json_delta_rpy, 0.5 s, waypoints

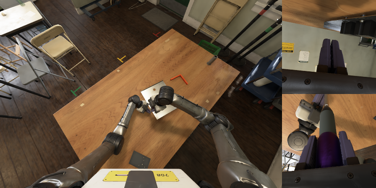R 361 -80 279, -10 24 -97, -95 -32 1, 36. L 368 -68 72, -42 -72 -55, 86 -51 0, 2. Base. Head 0 69. Camera 216 0 883, 36 0 -93, 0 -100 0

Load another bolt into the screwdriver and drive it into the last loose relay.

{"right": {"position": {"x": -0.2, "y": -1.2, "z": -2.7}, "grip": 0.00}, "left": {"position": {"x": 0.5, "y": 0.1, "z": -0.8}, "grip": 0.00}, "base": {"forward": 0.8, "left": -0.2, "turn_left": 0.0}, "head": {"pan": 0.8, "tilt": 0.0}}
